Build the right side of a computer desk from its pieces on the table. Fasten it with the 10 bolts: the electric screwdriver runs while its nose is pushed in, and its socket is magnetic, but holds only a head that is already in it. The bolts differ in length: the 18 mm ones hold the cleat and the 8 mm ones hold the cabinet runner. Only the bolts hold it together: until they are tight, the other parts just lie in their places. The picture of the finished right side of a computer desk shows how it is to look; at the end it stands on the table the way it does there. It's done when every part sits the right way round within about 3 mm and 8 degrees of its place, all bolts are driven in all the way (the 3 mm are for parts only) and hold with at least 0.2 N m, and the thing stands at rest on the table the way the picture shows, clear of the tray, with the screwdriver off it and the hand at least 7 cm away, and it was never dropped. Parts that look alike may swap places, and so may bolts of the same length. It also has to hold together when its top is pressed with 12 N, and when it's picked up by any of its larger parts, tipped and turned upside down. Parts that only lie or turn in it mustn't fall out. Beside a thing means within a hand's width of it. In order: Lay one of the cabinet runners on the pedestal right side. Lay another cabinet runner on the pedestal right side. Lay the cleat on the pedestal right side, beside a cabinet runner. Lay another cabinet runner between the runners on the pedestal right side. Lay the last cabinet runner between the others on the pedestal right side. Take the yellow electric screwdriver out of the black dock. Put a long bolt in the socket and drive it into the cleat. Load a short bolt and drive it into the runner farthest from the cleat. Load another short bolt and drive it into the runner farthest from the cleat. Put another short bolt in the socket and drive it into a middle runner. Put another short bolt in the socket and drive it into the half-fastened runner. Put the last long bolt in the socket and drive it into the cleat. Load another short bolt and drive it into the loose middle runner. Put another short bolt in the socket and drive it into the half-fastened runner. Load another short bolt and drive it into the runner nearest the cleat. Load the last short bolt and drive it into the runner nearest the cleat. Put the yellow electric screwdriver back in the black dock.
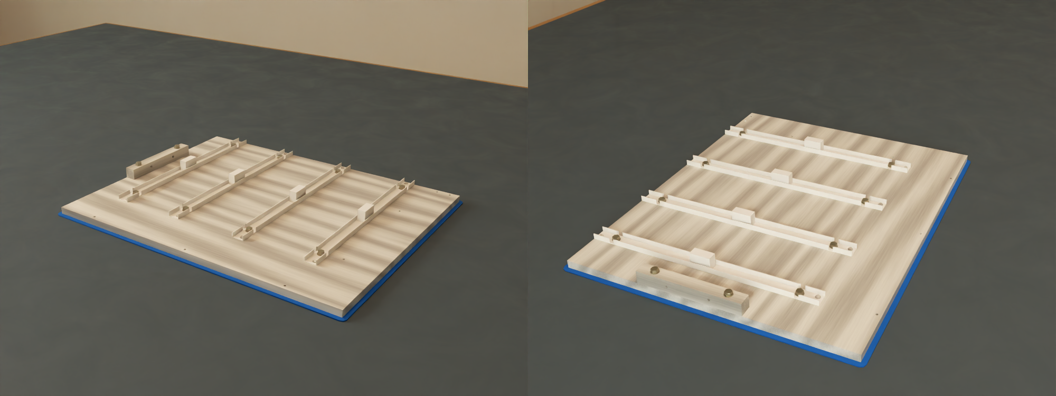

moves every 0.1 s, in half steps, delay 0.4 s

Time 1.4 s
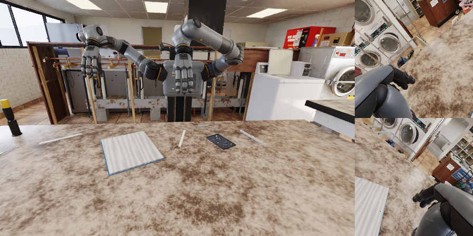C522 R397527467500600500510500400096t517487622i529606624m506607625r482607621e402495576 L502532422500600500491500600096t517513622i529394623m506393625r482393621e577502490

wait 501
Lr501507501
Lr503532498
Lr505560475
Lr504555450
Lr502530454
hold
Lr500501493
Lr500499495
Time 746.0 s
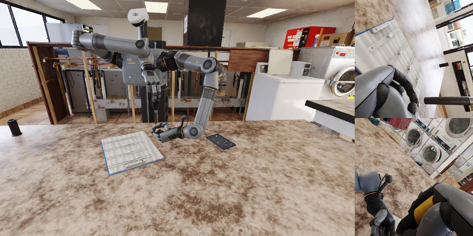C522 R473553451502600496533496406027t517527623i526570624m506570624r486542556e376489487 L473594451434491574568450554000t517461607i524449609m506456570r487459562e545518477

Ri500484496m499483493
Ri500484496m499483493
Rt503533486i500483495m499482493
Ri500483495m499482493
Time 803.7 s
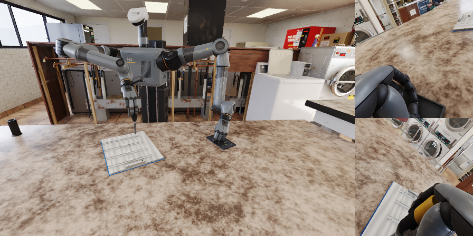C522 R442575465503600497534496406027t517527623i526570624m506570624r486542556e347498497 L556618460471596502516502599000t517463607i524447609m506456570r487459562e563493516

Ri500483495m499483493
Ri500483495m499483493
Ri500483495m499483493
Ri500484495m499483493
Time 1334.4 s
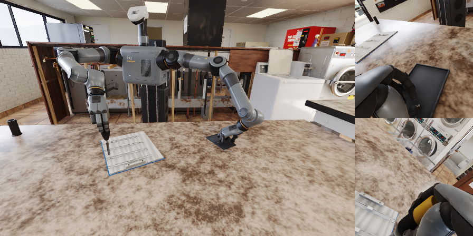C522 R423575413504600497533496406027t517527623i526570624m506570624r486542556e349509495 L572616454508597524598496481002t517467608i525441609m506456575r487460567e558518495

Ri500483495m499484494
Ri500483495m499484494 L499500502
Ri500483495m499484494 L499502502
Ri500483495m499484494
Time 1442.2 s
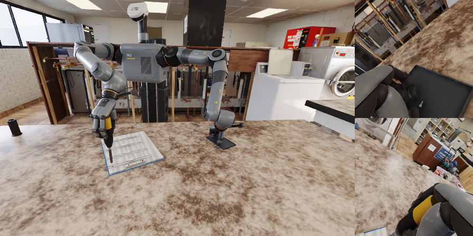C522 R432575398501600495471496404027t517527623i526571625m506570624r486542556e378501484 L559616454501600503510503401005t517469608i525439609m506456575r487460567e556508490

Ri500482495m499484494
Ri500482495m499484493
Ri500482495m499484493
Ri500482495m499484493
Ri500482495m499484494
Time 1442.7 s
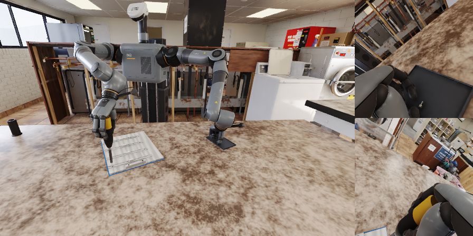C522 R432575398501600495471496404027t517527623i526571625m506570624r486542556e378501484 L559616454501600503510503401005t517469608i525439609m506456575r487460567e556508490

Ri500482495m499484494
Ri500482495m499484494
Ri500482495m499484493
Ri500482495m499484493
Ri500482495m499484493
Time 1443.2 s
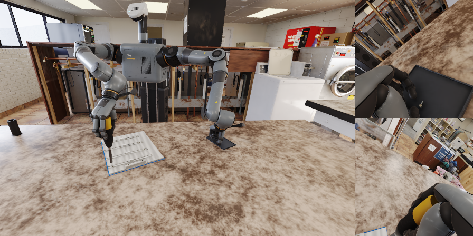C522 R432575398501600495471496404027t517527623i526571625m506570624r486542556e378501484 L559616454501600503510503401005t517469608i525439609m506456575r487460567e556508490

Ri500482495m499484494
Ri500482495m499484494
Ri500482495m499484494
Ri500482495m499484493
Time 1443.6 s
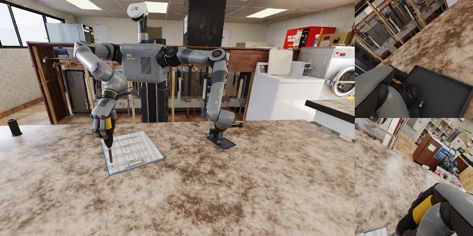C522 R432575398501600495471496404027t517527623i526571625m506570624r486542556e378501484 L559616454501600503510503401005t517469608i525439609m506456575r487460567e556508490

Ri500482495m499484493
Ri500482495m499484493
Ri500482495m499484494
Ri500482495m499484494
Ri500482495m499484494
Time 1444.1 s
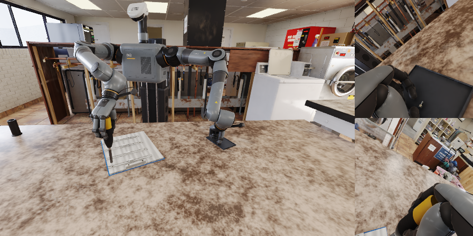C522 R432575398501600495471496404027t517527623i526571625m506570624r486542556e378501484 L559616454501600503510503401005t517469608i525439609m506456575r487460567e556508490

Ri500482495m499484493
Ri500482495m499484493
Ri500482495m499484493
Ri500482495m499484494
Ri500482495m499484494
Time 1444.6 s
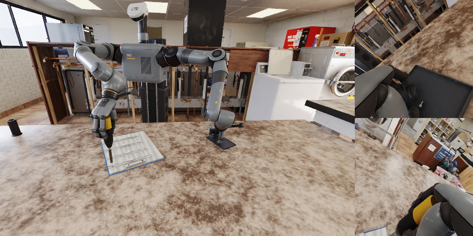C522 R432575398501600495471496404027t517527623i526571625m506570624r486542556e378501484 L559616454501600503510503401005t517469608i525439609m506456575r487460567e556508490

Ri500482495m499484494
Ri500482495m499484493
Ri500482495m499484493
Ri500482495m499484494 L499494502
Ri500482495m499484494 L499480502
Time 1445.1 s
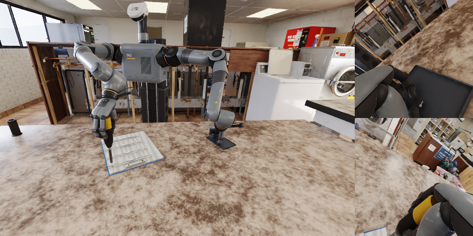C522 R432575398501600495471496404027t517527623i526571625m506570624r486542556e378501484 L559616454501600503510503401005t517469608i525439609m506456575r487460567e556508490

Ri500482495m499484494 L502462501500496500500
Ri500482495m499484493 L501446498500480500500t501496498i500504498m500500499r500500499
Ri500482495m499484493 L501446494497464501500t501492496i499508496m500500497r500500497
Ri500482495m499484493 L501464494497450501500t502488494i499511494
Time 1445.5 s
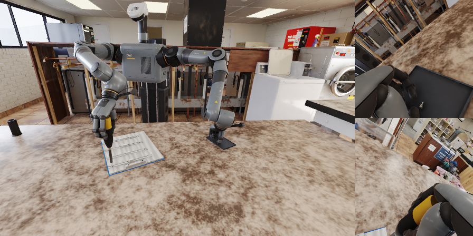C522 R432575398501600495471496404027t517527623i526571625m506570624r486542556e378501484 L559614454501600503510503401005t517469608i525439609m506456575r487460567e556507491

Ri500482495m499484494 L503484495499442502500t501491497i499508497m500500497r500500497
Ri500482495m499484494 L502494492499438502500t499505503i500494504m500500503r500500503
Ri500482495m499484494 L502500492499438502500r500500503
Ri500482495m499484494 L503504495497438501500
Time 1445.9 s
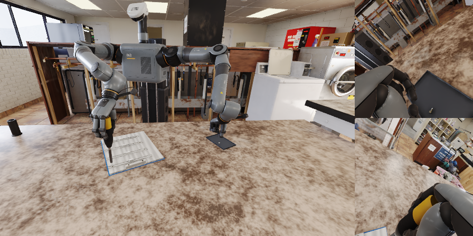C522 R432575398501600495471496404027t517527623i526571625m506570624r486542556e378501484 L559604453500600501534501406000t518462604i525447605m506456572r487460564e558501495

Ri500482495m499484493 L502508496498440499500
Ri500482495m499484493 L501522498498446499500
Ri500482495m499484493 L501534498497456501500
Ri500482495m499484494 L501538498499476502500e496516489
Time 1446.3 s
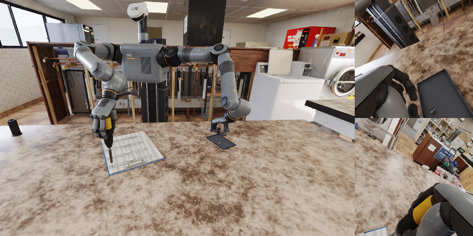C522 R432575398501600495471496404027t517527623i526571625m506570624r486542556e378501484 L559604451499600500574501432000t517466607i525442609m506456575r487460566e559501497

Ri500482495m499484494e500500500 L500532500500494500500
Ri500482495m499484494 L497518501e495510491
Ri500482495m499484494
Rt505533487i500482495m499484493 L500494500
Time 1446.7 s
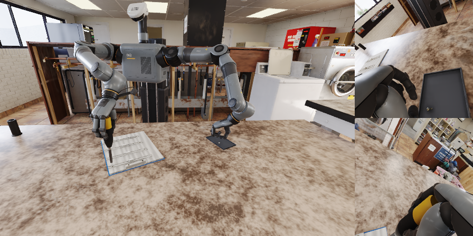C522 R432575398501600495471496404027t517527623i526571625m506570624r486542556e378501484 L560610450499600500591501459002t517467607i525441609m506456575r487460566e559503497

Ri500482495m499484493
Ri500482495m499484493
Rt504533487i500482495m499484494
Ri500482495m499484494
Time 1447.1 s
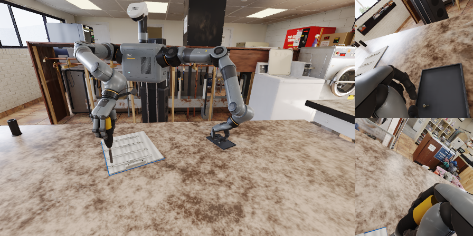C522 R432575398501600495471496405027t517527623i526571625m506570624r486542556e378501484 L559613450500600499591500459002t517467607i525441609m506456575r487460566e559504496

Ri500482495m499484494
Ri500482495m499484494
Ri500482495m499484494
Ri500482495m499484494
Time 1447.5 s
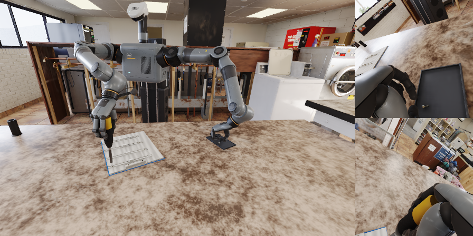C522 R432575398501600495471496404027t518527623i526571625m506569624r486542556e378501484 L559613450500600499591500459002t517467607i525441609m506456575r487460566e559504496

Ri500482495m499484494
Rt503533487i500482495m499484494
Ri500482495m499484494
Ri500482495m499484494
Ri500482495m499484493
Ri500482495m499484493
Ri500482495m499484493
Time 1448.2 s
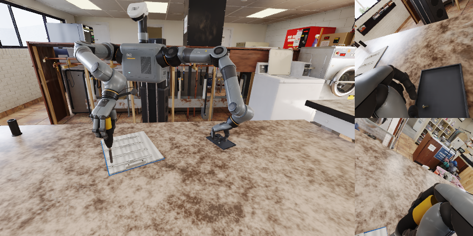C522 R432575398501600495471496404027t517527623i526571625m506570624r486542556e378501484 L559613451500600499591500459002t517467607i525441609m506456575r487460566e559504496

Ri500482495m499484494
Ri500482495m499484494
Ri500482495m499484494
Ri500482495m499484493
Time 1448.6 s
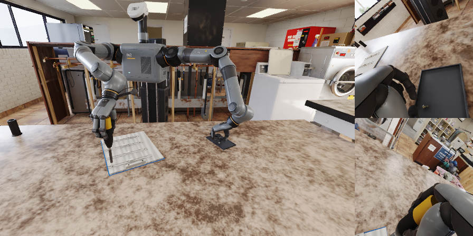C522 R432575398501600495471496404027t517527623i526571625m506570624r486542556e378501484 L559613451500600499591500459002t517467607i525441609m506456575r487460566e559504496

Ri500482495m499484493
Ri500482495m499484493
Ri500482495m499484494
Ri500482495m499484494
Ri500482495m499484494
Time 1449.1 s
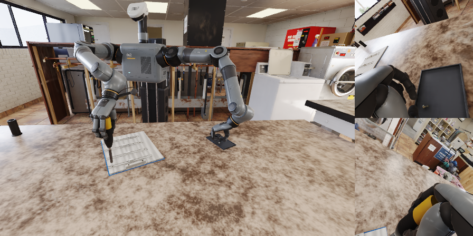C522 R432575398501600495471496404027t517527623i526571625m506570624r486542556e378501484 L559613451500600499591500459002t517467607i525441609m506456575r487460566e559504496

Ri500482495m499484493
Ri500482495m499484493
Ri500482495m499484493
Ri500482495m499484494
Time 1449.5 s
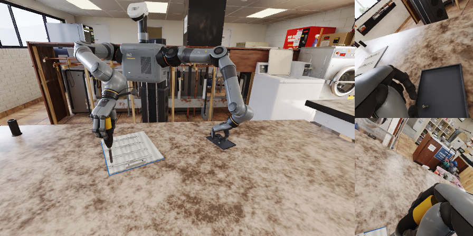C522 R432575398501600495471496404027t517527623i526571625m506570624r486542556e378501484 L559613451500600499591500459002t517467607i525441609m506456575r487460566e559504496

Ri500482495m499484494
Ri500482495m499484494
Ri500482495m499484493
Ri500482495m499484493
Ri500482495m499484493
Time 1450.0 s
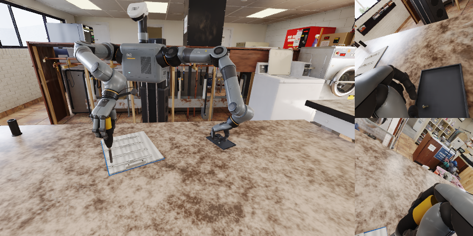C522 R432575398501600495471496404027t517527623i526571625m506570624r486542556e378501484 L559613451500600499591500459002t517467607i525441609m506456575r487460566e559504496

Ri500482495m499484494
Ri500482495m499484494
Ri500482495m499484494
Ri500482495m499484493
Ri500482495m499484493
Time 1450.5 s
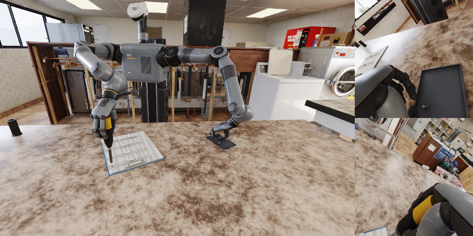C522 R432575398501600495471496404027t517527623i526571625m506570624r486542556e378501484 L559613451500600499591500459002t517467607i525441609m506456575r487460566e559504496

Ri500482495m499484493
Ri500482495m499484494
Ri500482495m499484494
Ri500482495m499484494
Ri500482495m499484493
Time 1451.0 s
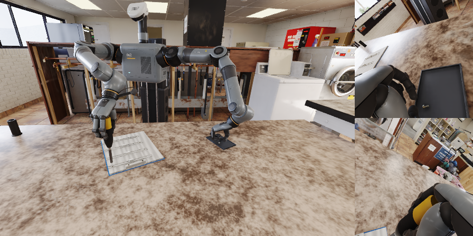C522 R432575398501600495471496404027t517527623i526571625m506570624r486542556e378501484 L559613451500600499591500459002t517467607i525441609m506456575r487460566e559504496

Ri500482495m499484493
Ri500482495m499484494
Ri500482495m499484494
Ri500482495m499484494
Rt505533487i500482495m499484493
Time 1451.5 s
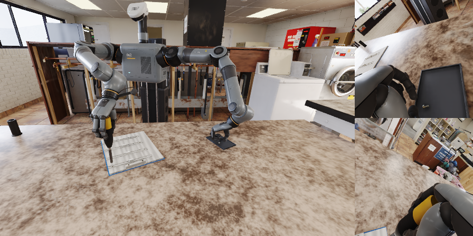C522 R432575398501600495471496404027t517527623i526571625m506570624r486542556e378501484 L559613451500600499591500459002t517467607i525441609m506456575r487460566e559504496

Ri500482495m499484493
Ri500482495m499484493
Rt504533487i500482495m499484494
Ri500482495m499484494
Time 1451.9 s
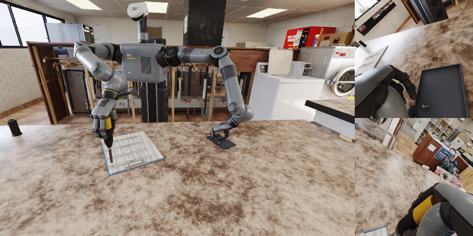C522 R432575398501600495471496404027t517527623i526571625m506570624r486542556e378501484 L559613451500600499591500459002t517467607i525441609m506456575r487460566e559504496

Ri500482495m499484494
Ri500482495m499484494
Ri500482495m499484494
Rt503533487i500482495m499484494
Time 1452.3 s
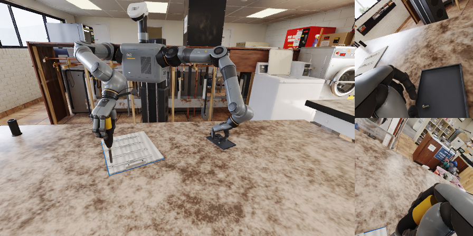C522 R432575398501600495471496404027t518527623i526571625m506569624r486542556e378501484 L559613451500600499591500459002t517467607i525441609m506456575r487460566e559504496

Ri500482495m499484494
Ri500482495m499484494
Ri500482495m499484493
Ri500482495m499484493
Ri500482495m499484493
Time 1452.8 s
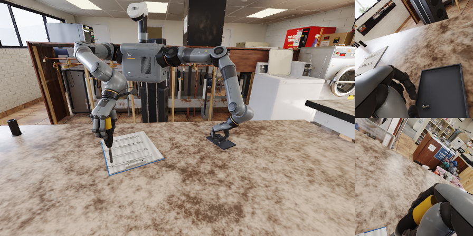C522 R432575398501600495471496404027t517527623i526571625m506570624r486542556e378501484 L559613451500600499591500459002t517467607i525441609m506456575r487460566e559504496

Ri500482495m499484494
Ri500482495m499484494
Ri500482495m499484494
Ri500482495m499484493
